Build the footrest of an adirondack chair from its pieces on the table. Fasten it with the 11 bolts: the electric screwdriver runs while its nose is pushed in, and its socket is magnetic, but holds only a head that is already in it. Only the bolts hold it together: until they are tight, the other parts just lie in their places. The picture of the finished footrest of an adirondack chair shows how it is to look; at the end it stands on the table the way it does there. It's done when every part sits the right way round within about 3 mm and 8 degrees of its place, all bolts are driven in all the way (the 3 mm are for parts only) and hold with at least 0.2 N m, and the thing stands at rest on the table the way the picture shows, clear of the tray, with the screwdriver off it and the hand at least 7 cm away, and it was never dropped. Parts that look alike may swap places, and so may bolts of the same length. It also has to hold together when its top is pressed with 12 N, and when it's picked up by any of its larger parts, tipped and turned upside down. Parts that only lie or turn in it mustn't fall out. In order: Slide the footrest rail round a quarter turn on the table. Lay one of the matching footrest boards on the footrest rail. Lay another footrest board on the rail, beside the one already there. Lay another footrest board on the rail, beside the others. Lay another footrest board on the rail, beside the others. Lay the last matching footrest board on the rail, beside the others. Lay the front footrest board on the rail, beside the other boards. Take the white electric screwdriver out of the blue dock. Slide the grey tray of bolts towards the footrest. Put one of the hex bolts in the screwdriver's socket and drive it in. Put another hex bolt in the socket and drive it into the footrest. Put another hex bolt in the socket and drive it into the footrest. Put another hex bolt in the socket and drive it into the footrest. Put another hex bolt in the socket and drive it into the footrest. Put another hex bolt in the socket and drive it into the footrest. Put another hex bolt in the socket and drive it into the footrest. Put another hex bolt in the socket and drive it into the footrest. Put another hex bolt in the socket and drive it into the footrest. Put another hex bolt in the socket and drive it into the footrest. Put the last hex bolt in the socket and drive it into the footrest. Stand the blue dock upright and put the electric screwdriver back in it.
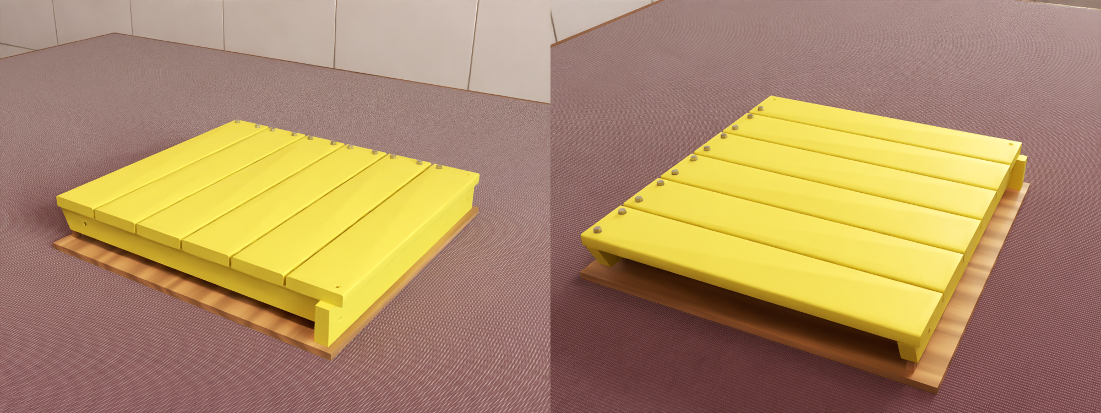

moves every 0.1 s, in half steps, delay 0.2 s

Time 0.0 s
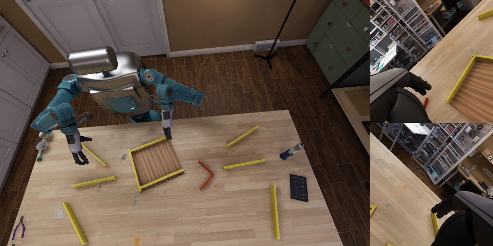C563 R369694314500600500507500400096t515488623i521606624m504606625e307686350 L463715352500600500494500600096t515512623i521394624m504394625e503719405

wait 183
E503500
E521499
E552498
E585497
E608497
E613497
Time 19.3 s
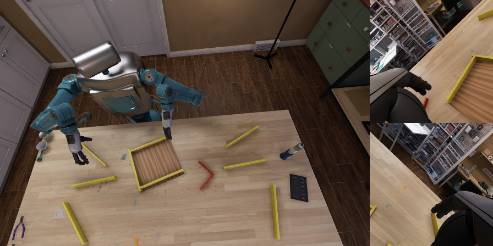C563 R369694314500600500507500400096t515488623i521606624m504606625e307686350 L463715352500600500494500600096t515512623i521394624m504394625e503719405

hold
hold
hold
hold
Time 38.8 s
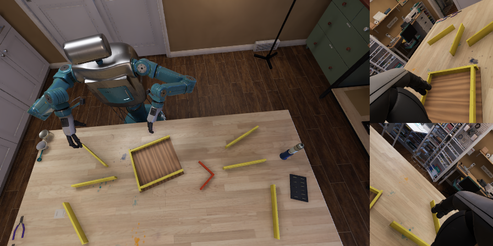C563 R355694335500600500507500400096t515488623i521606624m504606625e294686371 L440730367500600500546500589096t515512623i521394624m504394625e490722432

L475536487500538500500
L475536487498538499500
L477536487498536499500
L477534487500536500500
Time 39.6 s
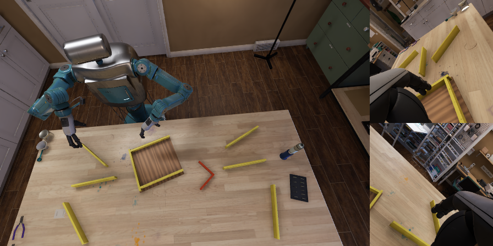C563 R355694335500600500507500400096t515488623i521606624m504606625e294686371 L429745361500600500585500552096t515512623i521394624m504394625e482732423

L475536485500536500500
L475536487500536500500
L477536487500536500500
L477538485500534500500
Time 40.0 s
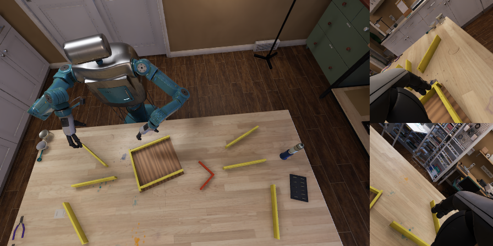C563 R355694335500600500507500400096t515488623i521606624m504606625e294686371 L424753358500600500596500528096t515512623i521394624m504394625e477736417

L481540486500530500500
L484544491500524500500
L489544495498518499500
L493542496498512499500
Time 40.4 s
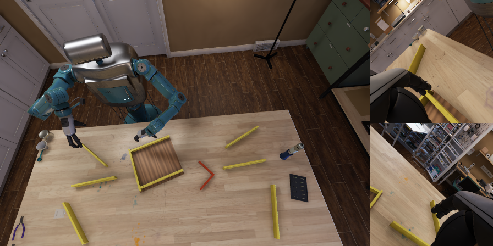C563 R355694335500600500506500400096t515488623i521606624m504606625e294686371 L419762355500600500600500502096t515512623i521394624m504394625e471738412

L497534495500506500500
L499524498
L500512500
hold
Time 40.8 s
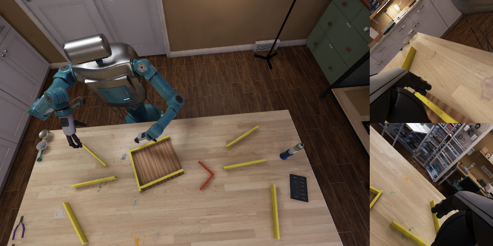C563 R355694335500600500507500400096t515488623i521606624m504606625e294686371 L419769354499600500600501497096t515512623i521394624m504394625e469741412

hold
L501500498
hold
L500500500
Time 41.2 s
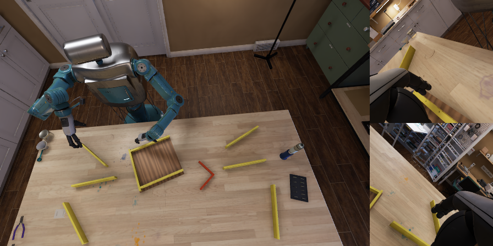C563 R355694335500600500507500400096t515488623i521606624m504606625e294686371 L419770354500600500600500497096t515512623i521394624m504394625e469741412

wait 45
L500504500
L501512502
L501522504
L503532505
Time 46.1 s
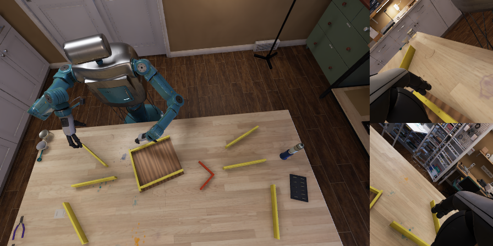C563 R355694335500600500507500400096t515488623i521606624m504606625e294686371 L419771354500600500600500497096t515512623i521394624m504394625e469741412

L503538505
L501538504498500499500
L498534501498496499500
L498526499500492500500
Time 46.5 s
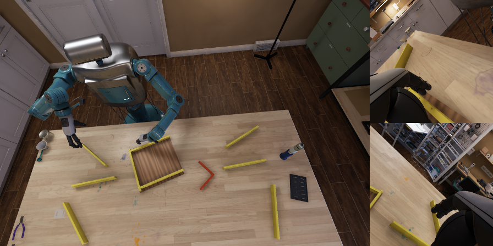C563 R355694335500600500507500400096t515488623i521606624m504606625e294686371 L419778355500600500600500497096t515512623i521394624m504394625e469743415

L498516499500486500500
L496508499500480500500
L492502500500476500500
L486500498500472500500
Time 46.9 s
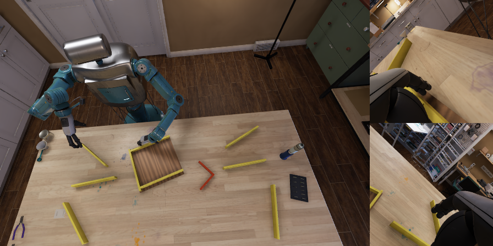C563 R355694335500600500507500400096t515488623i521606624m504606625e294686371 L419782355500600499600500504096t515512623i521394624m504394625e469745418

L482500497500468500500t504498501
L479498494500466500500t507497502
L477498492500462500500t511496502m497500500
L480500488499460502500t514496503
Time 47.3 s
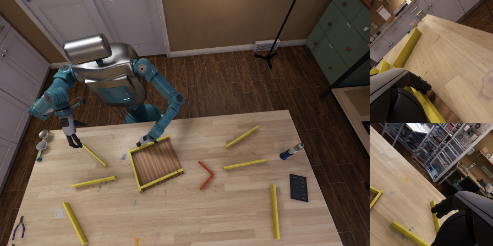C563 R355694335500600500507500400096t515488623i521606624m504606625e294686371 L416782354500600500597500523096t507515621i521394624m508394625e469747420

L483500487498460501500t516495503
L485500485498460501500t518495503m493502500
L485502485499458502500t520495503m492503500
L488500484499456502500t522495503m491504501
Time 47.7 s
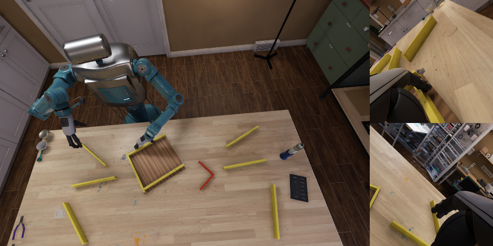C563 R355694335500600500506500400096t515488623i521606624m504606625e294686371 L412782352501600500590499544096t505513621i522394624m511391625e468749421

L490502483498456499500t522495502m491505501
L493502479498456499500t522496502m490506501
L496502478498456501500t521496501m489507501
L498502479499456502500t521496501m489508501
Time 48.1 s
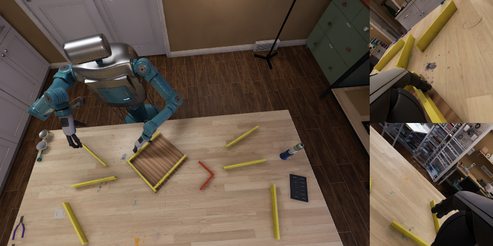C563 R355694335500600500507500400096t515488623i521606624m504606625e294686371 L409782349501600500577499564096t510512623i522394624m510390624e465751421

L500502477500456500500t520496501m489508501
L501502475498454499500m489509501
L503502474498454499500t517496501m489509501
L505502474498456499500t516495501m489509501
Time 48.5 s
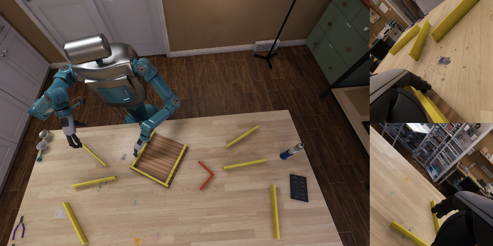C563 R355694335500600500507500400096t515488623i521606624m504606625e294686371 L408782344500600500560500580096t515512623i521394624m507391624e461754420

L507502475498458499500t510495501
L510502474500458500500t507495501m494507501
L513502475500458500500m496506501
L516502473499460498500t506495501m497506501
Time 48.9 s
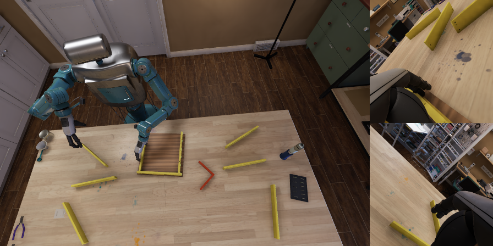C563 R355694335500600500507500400096t515488623i521606624m504606625e294686371 L409782339500600500537500593096t522513623i521394624m500395625e456756418

L517502476501460498500t506495502m498506501
L519502476500460500500t506494502m498505501
L521502477500460500500t505494502m497505501
L525504476501460498500t506493502m497505501
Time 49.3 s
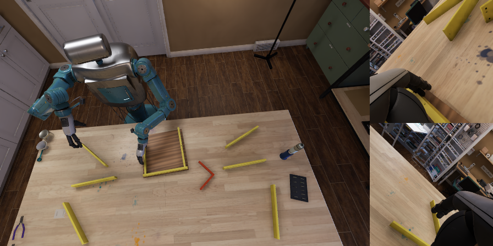C563 R355694335500600500507500400096t515488623i521606624m504606625e294686371 L412782333500600500513500599096t518514623i521394624m501395625e452757416

L527504477501460498500m497505501
L530502475499460498500t508493502
L529502479500464500500
L525502484500472500500t509493502
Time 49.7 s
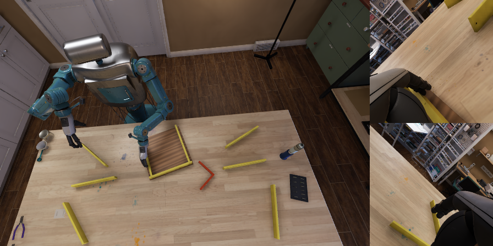C563 R355694335500600500507500400096t515488623i521606624m504606625e294686371 L418782328500600500486500599096t514513623i521394624m504394626e448757413

L517502490501482498500m496506500
L512502493501492498500
L507498496500500500500
L507490498500506500500t508495502
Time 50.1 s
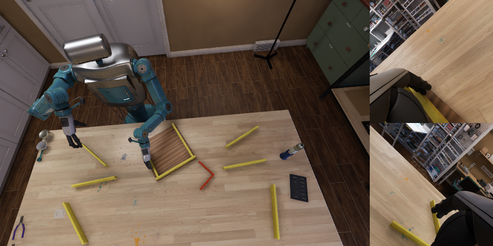C563 R355694335500600500507500400096t515488623i521606624m504606625e294686371 L422782325500600500476500597096t515511623i521394624m504394625e447756412

L504474499500506500500
L502454501t505497501
L499444502500500500500t503499500m497502500
L498440501t498502499m499500500
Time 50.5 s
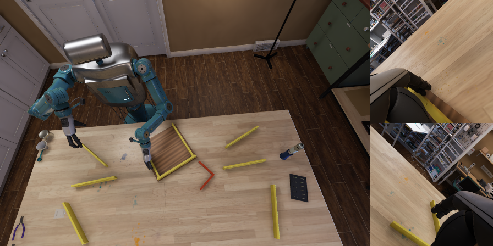C563 R355694335500600500507500400096t515488623i521606624m504606625e294686371 L423779325500600500482500598096t520508624i521394624m502397626e449755410

L498446499t494504499m503496500
L498456499t494504499m504496500
L500474500t496503499m503497500
L500488500
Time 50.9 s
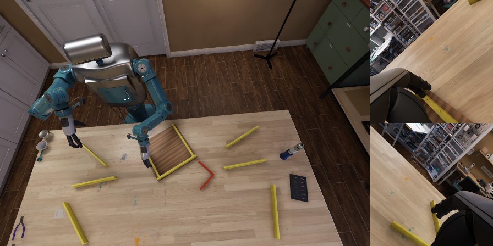C563 R355694335500600500507500400096t515488623i521606624m504606625e294686371 L423767325500600500481500598096t518510624i521394624m502396626e449751406

hold
hold
hold
hold
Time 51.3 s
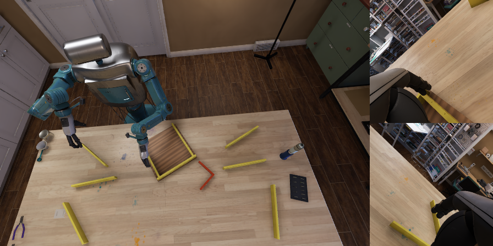C563 R355694335500600500507500400096t515488623i521606624m504606625e294686371 L423765325500600500481500598096t516512623i521394624m504394626e449751406

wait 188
R496504499 L504498499501500498500
R488508499498498499500e479502502 L511494497499502498500
R473520499496494499500e455502506 L525490492499504496500
R461530499494490498500e430504513 L539484488498506493500
R445542495492488498500e406506523 L553476482498508493500
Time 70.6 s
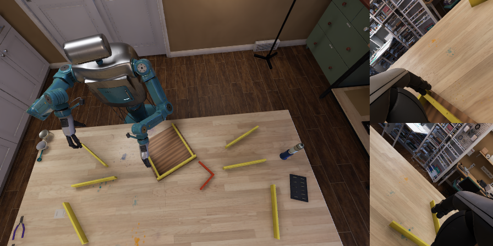C563 R353696335500600499508499400096t515488623i521606624m504606625e289687372 L425764325502600500483501598096t516512623i521394624m504394626e450750405

R429552493490486497500e393518532 L566470479496510491500
R418558498492486498500 L575466477497512489500
R415554505492488498500 L580462475497512487500
R417542520494490498500 L582460475497512487500
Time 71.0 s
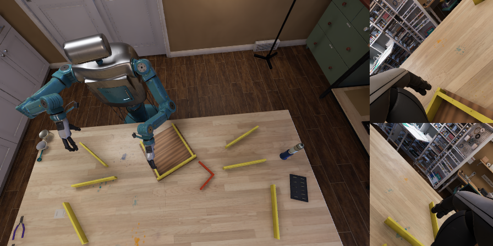C563 R339707334502600492518492402096t515488623i521606624m504606625e268691378 L439758320509600497490503599096t516512623i521394624m504394626e457745405

R416532532 L582462475497512489500
R417522543 L580462475495512488500
R420514548502504501500 L580462475495512488500
R428508548504504501500 L579464477497512487500
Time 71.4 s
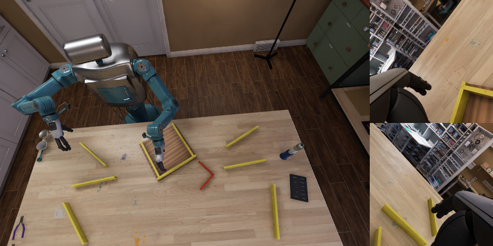C563 R321714340503599489522489403096t515488623i521606624m504606625e250698390 L456750315517598494499506600096t516512623i521394624m504394626e464737403

R441504541504504501500 L577466478497512487500
R456502531504504501500 L568470480497512489500
R469500520 L557476481496510491500
R482500512 L542482485498506493500
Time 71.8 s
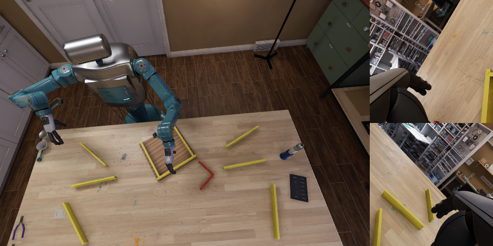C563 R308715349503600491519490402096t515488623i521606624m504606625e240699402 L472742310525596491509507599096t516512623i521394624m504394626e468729402

L530488490497504495500
R498500501 L516494494
L507498498
hold
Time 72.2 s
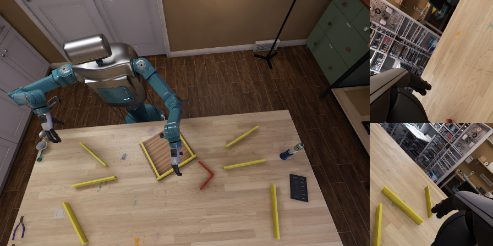C563 R306715350502600492519491402096t515488623i521606624m504606625e238698404 L479740307528595488513509599096t516512623i521394624m504394626e469726401

hold
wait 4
B500500499
B502498493
B506495482
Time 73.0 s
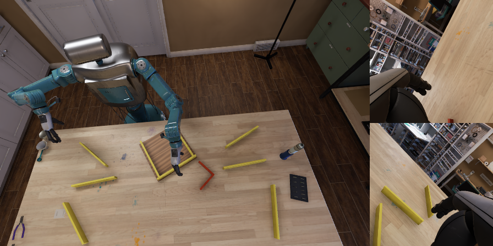C563 R306715350502600492519491402096t515488623i521606624m504606625e238698405 L479740307528595488513509599096t516512623i521394624m504394626e469726401

B509491470
B512487459
B515484449
B517481440
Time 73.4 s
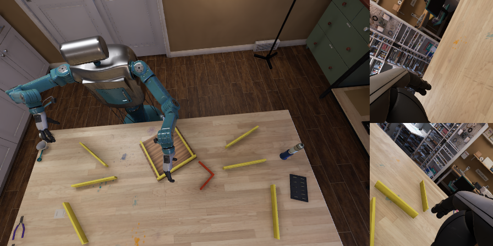C563 R293715352502600491510491401096t515488623i521606624m504606625e229698411 L461740294526595486521509597096t516512623i521394624m504394626e459726388

B519479433
B520478428
B521477425
R500500500 B521476423
